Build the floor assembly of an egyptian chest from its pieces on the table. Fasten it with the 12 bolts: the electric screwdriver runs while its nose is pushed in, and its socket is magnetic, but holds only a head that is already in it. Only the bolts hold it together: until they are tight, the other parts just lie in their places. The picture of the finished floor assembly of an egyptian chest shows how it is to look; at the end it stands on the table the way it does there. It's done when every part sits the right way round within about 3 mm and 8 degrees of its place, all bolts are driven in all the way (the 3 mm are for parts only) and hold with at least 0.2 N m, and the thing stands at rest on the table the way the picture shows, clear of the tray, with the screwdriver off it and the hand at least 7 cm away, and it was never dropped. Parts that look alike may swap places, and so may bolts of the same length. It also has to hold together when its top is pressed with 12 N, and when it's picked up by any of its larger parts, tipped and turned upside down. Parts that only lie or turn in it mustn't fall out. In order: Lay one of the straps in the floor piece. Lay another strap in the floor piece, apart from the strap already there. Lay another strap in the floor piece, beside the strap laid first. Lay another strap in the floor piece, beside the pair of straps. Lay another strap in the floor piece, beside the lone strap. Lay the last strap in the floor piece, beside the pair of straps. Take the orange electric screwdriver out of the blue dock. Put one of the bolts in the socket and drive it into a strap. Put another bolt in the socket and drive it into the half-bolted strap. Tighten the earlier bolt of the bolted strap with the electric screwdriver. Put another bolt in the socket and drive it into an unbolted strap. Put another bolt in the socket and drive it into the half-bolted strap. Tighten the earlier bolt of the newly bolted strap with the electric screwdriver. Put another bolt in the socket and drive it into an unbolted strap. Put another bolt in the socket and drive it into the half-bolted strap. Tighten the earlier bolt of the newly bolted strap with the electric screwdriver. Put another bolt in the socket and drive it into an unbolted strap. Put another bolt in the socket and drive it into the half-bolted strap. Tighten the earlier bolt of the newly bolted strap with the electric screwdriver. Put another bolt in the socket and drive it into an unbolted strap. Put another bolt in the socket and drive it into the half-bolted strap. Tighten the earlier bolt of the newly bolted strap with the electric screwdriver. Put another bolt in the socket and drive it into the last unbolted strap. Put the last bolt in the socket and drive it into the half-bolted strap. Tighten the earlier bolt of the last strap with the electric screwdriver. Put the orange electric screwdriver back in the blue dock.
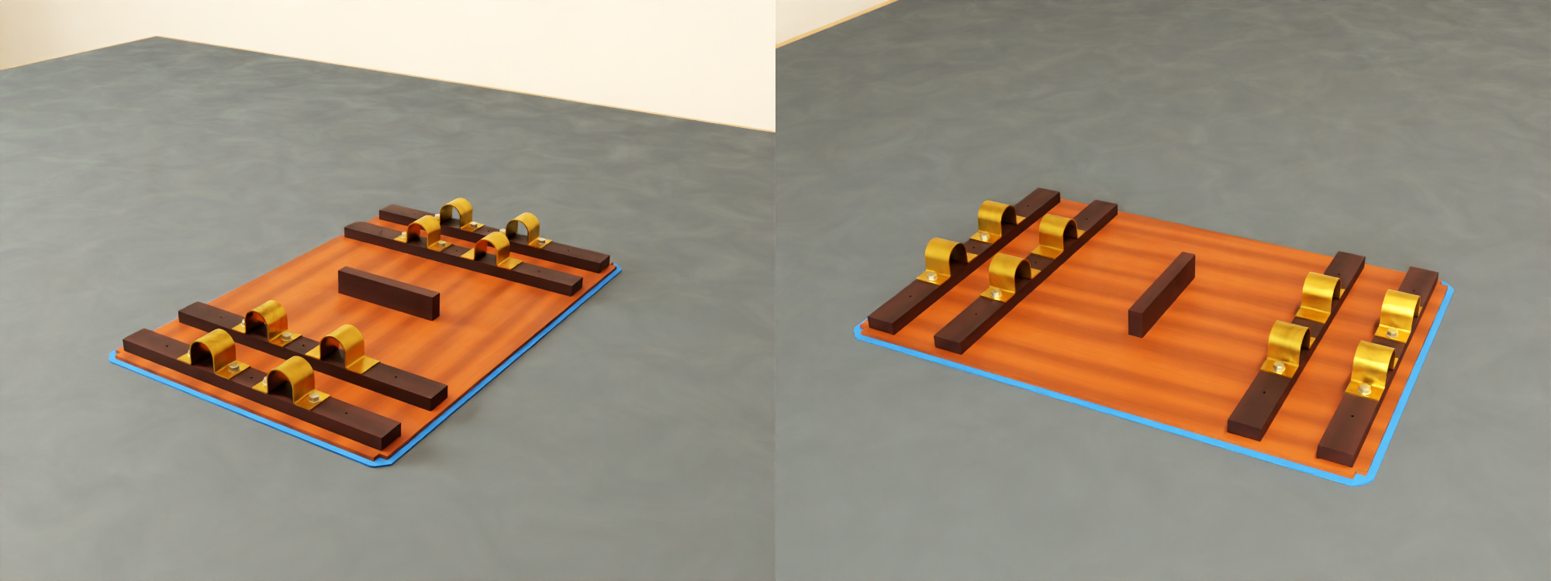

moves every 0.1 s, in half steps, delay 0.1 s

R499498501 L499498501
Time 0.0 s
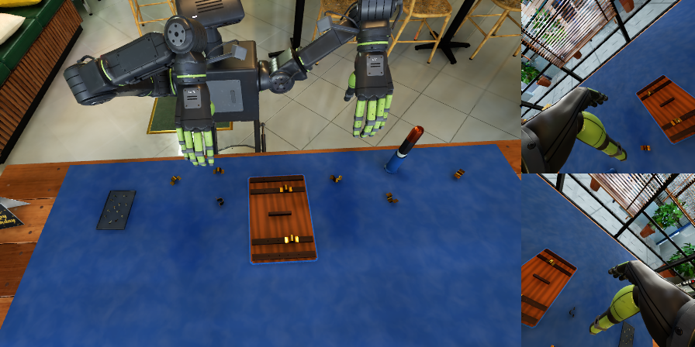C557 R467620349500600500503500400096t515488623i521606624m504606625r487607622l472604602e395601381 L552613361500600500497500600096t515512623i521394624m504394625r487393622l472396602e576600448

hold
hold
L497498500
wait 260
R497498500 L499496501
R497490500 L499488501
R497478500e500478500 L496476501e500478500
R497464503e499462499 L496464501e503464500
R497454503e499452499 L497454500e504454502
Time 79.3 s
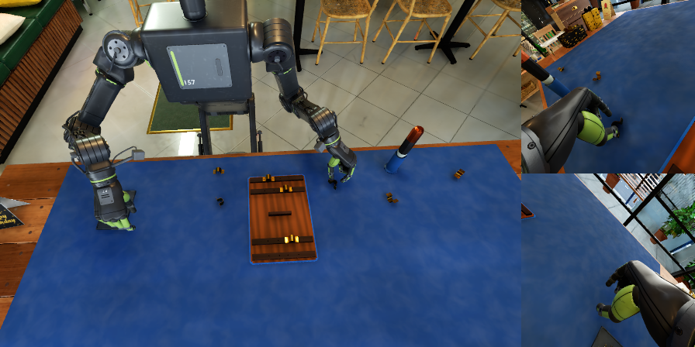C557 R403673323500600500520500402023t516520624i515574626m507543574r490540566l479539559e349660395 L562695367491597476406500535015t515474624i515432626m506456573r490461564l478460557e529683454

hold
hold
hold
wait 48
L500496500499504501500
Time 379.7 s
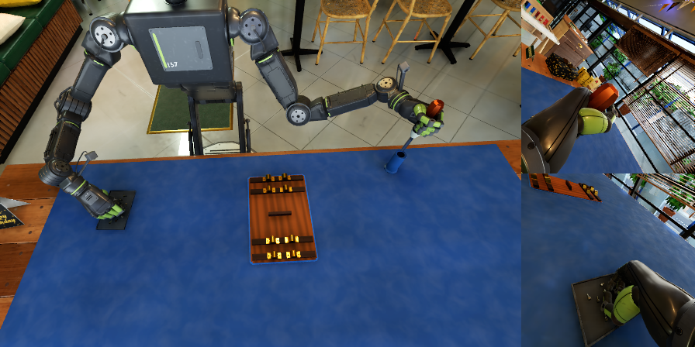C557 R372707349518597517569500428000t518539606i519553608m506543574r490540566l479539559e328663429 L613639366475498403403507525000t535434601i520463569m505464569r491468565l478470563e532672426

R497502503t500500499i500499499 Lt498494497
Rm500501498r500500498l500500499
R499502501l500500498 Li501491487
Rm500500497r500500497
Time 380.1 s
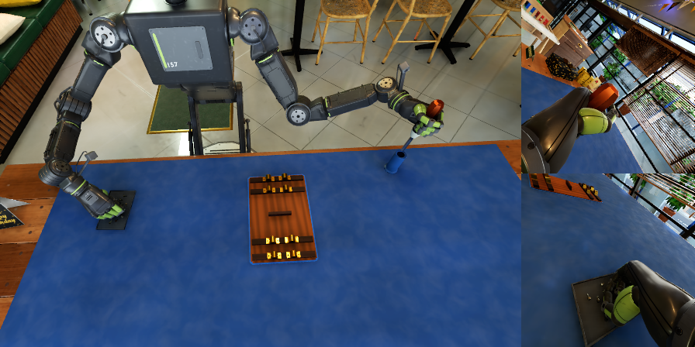C557 R372707349518597517569500428000t518539606i519552608m506544573r490540565l479539559e328663429 L613639366475498403403507525000t536435602i520463569m505464569r491468565l478470563e532672426

Ri500499500 Lm500491486
hold
hold
Rl500500499
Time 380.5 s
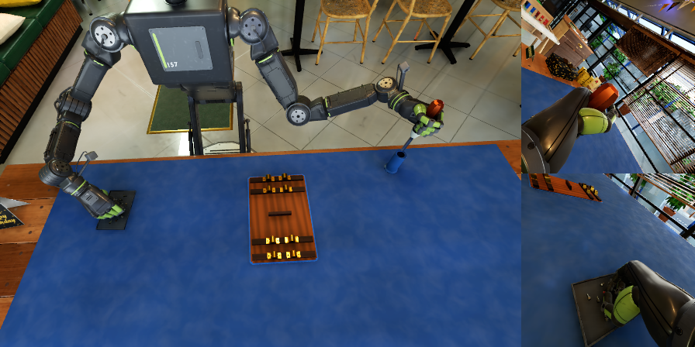C557 R372707349518597517569500428000t518539606i519552607m506543571r490540563l478539557e328663429 L613639366475498403403507525000t535435603i520463569m505464569r491468565l478470563e532672426

Lt498494495
hold
Rr500501500 Li501491487
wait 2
Lr499489486
hold
Lt499495497
hold
R497498503 Li500491487
hold
R497496503t500501500 Lm501491487
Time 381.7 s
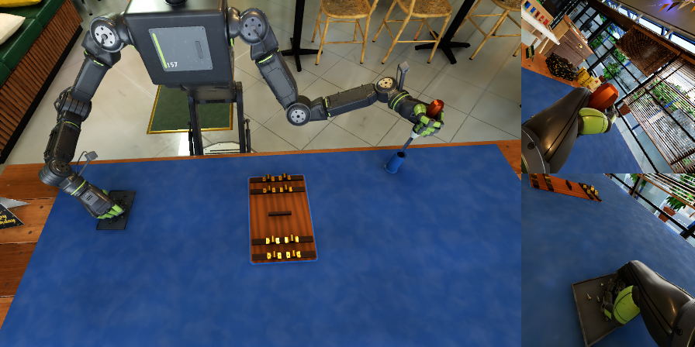C557 R372707349518597517569500428000t518539606i519552608m506543571r490541563l478539556e328663429 L613639366475498403403507525000t535434601i520463569m505464569r491468565l478470563e532672426

R499494501
R499494501 Lt498495498r499490485
hold
Li501491487m500491487
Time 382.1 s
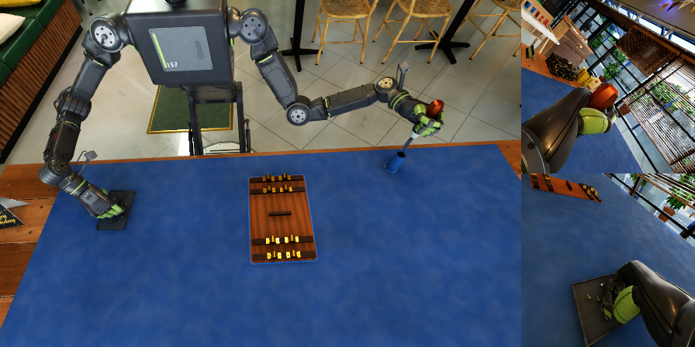C557 R372706349518597517569500428000t518539606i519552608m506543571r490541563l478539556e328662429 L613639366475498403403507525000t535435603i520463569m506464569r491468565l478470563e532672426

hold
R499498501
hold
Lt499494496
Ri500499499 Ll500490481
R499496501t501504498i501497498m500500498r500500499l501501499
R499492501i501496498m500500497r500500497l501501498 Lm499491487
R499484501m500500497
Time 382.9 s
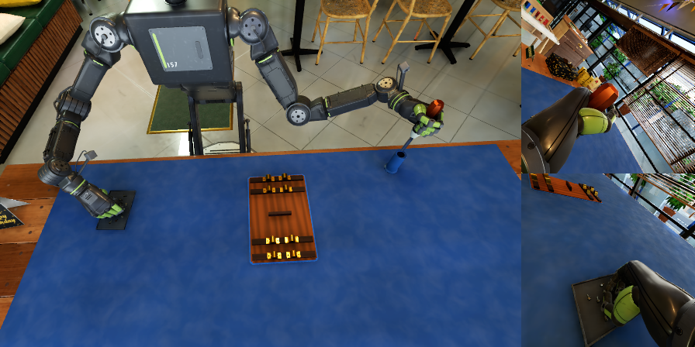C557 R372706349518597517569500428000t518539606i519552608m506543569r490541562l479540556e328662429 L613639366475498403403507525000t535435602i520463569m506464569r491468565l479470563e532672426

R499478501m500500497r500500497l500500498 Lt498494496
R499480501m500500497r500501497l500500498
R499486501
R499492501m500501498l500501498 Ll499490482
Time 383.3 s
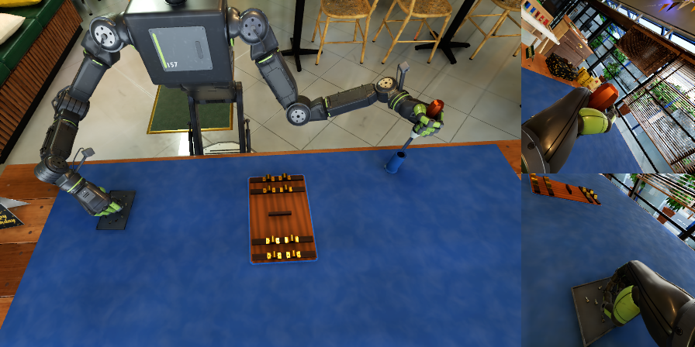C557 R372702349518597517569500428000t518539606i520552608m506543565r490542558l479540553e327661428 L613639366475498403403507525000t535435602i520463569m505464569r491468565l479470563e532672426

Rr499501499
Rm500501499
hold
Lm500491487
hold
Lr500490484
hold
hold
Lt498494496
hold
Li502491487
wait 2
Li501491487
Lm500491487
hold
R501496501500502500500 L493494501t499494496
R511492500501508499500 L483490500501502499500
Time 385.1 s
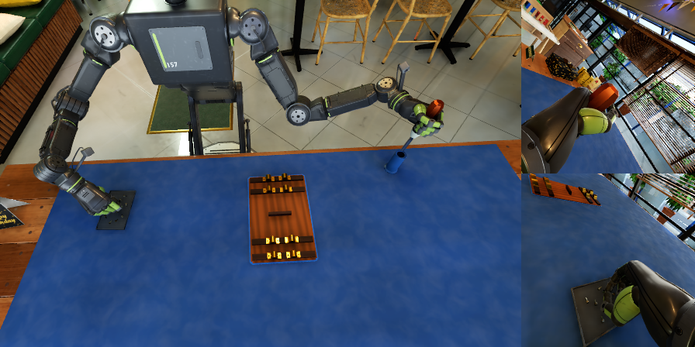C557 R372702349518597517569500428000t518539606i520552608m506545564r489543557l478541551e327661428 L613639366475498403403507525000t535435602i520463569m505464569r491468565l478470563e532672426

R526486498502514496500 L469486496
R541478494503522494500 L452480493501504499500
R560472490506530492500 L432472490500506500500r499489485
R575466486509536483500 L415464487499508499500t498494496e455516485
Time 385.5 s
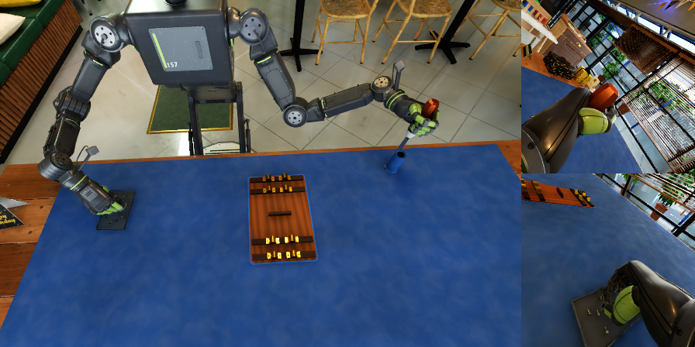C557 R378699348521596517562500421000t518539606i520552608m506545564r489543557l478541551e328662428 L607637365473498404404508527000t536435602i520463569m505464569r491468565l478470563e528674426

R581462484512538478500 L407462484500510497500
R581462484513536471500 L406462482500510497500
R581464484512532464500 L406464482500510497500
R578466484514528456500 L404464483499510499500
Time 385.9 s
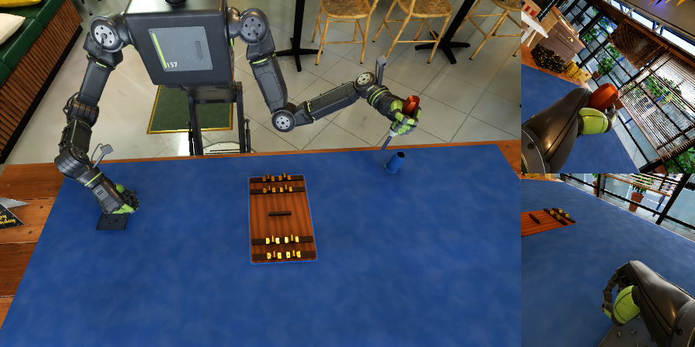C557 R396691344541590516538499408000t518539606i520552608m506545564r489543557l478541551e336668425 L588630361468498405406509532000t536435602i520463569m505464569r491468565l478470563e518677423

R578468484515524449500 L401464486499510499500e451508486
R574472485514520445500 L404468486500510497500
R572474486511516442500 L403468485500510497500l500490482
R565478487510512441500 L404468483500510497500e466512510
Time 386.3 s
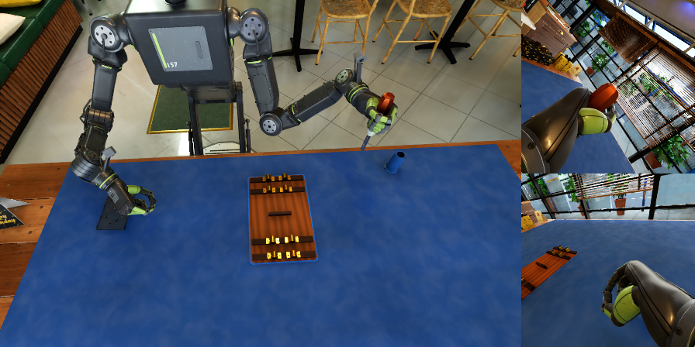C557 R414684340572567515520500402000t518539606i520552608m506545564r489543557l478541551e348675424 L567623358462497408408510538000t536435602i520463569m505464569r491468565l478470563e507679420

R561482489510510441500 L404468483499510499500e486520538
R560484490509508439500 L403472485499510499500e501524554
R554486493507506441500 L403474485500510497500e510518551
R547488494506504448500e555514508 L401474483500510497500e514512544
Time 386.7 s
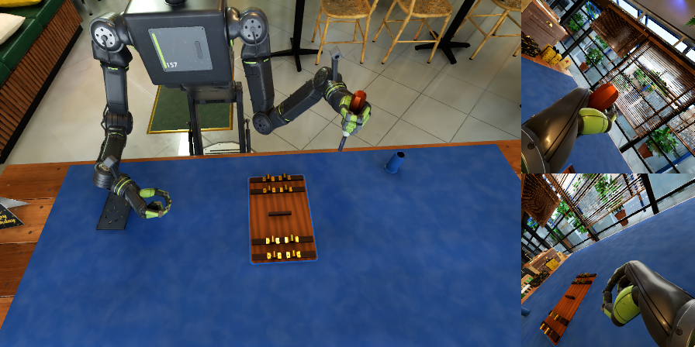C557 R429678337595528513513500401000t518539606i520552608m506545564r489543557l478541551e362682427 L546617354456496411411511544000t536435602i520463569m505464569r491468565l479470563e502683427

R537492495505502459500e530506499 L403474482500510497500e519508534
R524494496504502472500e518504499 L400474482500510497500i500491487e525504523
R513496499500502483500 L401474483499510499500e528500512
R506496500e499500499 L400476485500510500500l499490482e528496501
